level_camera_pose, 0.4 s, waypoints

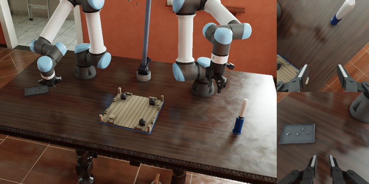R -533 963 1503, -14 83 55, 97 0 25, 26. L 380 779 1198, 0 100 1, 43 1 -90, 63. Camera 1075, 0 56 83, 100 -1 0
R367741626486583555597500525026 L595695550500600501543501410063

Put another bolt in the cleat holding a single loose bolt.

R348743633497567574600500503026 L595695549500600501543501410063
